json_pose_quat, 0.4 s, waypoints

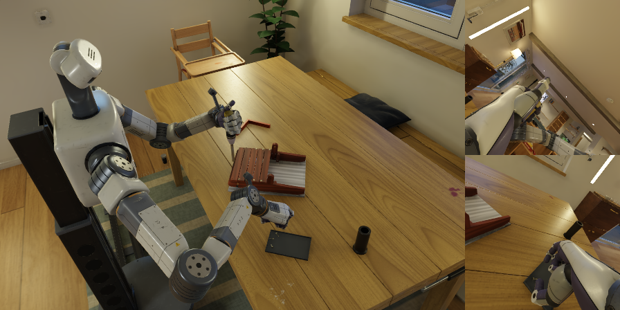R 530 -298 72, 7 19 -98, 95 -32 0, 22, tips 17 21 106, 17 72 108, 7 44 74, -10 40 66, -22 40 59. L 434 -97 396, -69 -69 23, -72 61 -33, 0, tips 69 -93 80, 22 -49 86, 5 -43 81, -11 -41 78, -29 -45 74. Base. Camera 132 -1002 1037, 27 73 -63, 92 -40 -7
{"right": {"position": [0.530, -0.298, 0.072], "rotation": [0.058, -0.810, -0.578, -0.083], "gripper": 0.022, "thumb": [0.017, 0.021, 0.106], "index": [0.017, 0.072, 0.108], "middle": [0.007, 0.044, 0.074], "ring": [-0.010, 0.040, 0.066], "little": [-0.022, 0.040, 0.059]}, "left": {"position": [0.434, -0.097, 0.396], "rotation": [0.663, 0.133, -0.605, 0.421], "gripper": 0.000, "thumb": [0.069, -0.093, 0.080], "index": [0.022, -0.049, 0.086], "middle": [0.005, -0.043, 0.081], "ring": [-0.011, -0.041, 0.078], "little": [-0.029, -0.045, 0.074]}, "base": [0.000, 0.000, 0.000]}

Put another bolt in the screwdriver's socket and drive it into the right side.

{"right": {"position": [0.525, -0.316, 0.057], "rotation": [0.058, -0.812, -0.574, -0.085], "gripper": 0.021, "middle": [0.007, 0.044, 0.073], "ring": [-0.010, 0.039, 0.066], "little": [-0.021, 0.039, 0.059]}, "left": {"position": [0.395, -0.130, 0.415], "rotation": [0.672, 0.121, -0.607, 0.407], "thumb": [0.065, -0.095, 0.080], "index": [0.022, -0.048, 0.083], "middle": [0.005, -0.043, 0.076], "ring": [-0.011, -0.042, 0.075], "little": [-0.029, -0.044, 0.072]}}
